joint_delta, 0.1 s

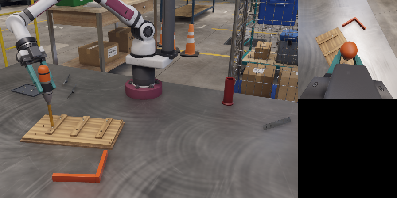R joints 33 45 74 12 89 -144, 465 -130 936, 21 57 -80, 94 -34 0, 35. Camera 1176 582 1318, -82 -39 -41, -42 91 -1

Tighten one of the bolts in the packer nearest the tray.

R501503503503495497465
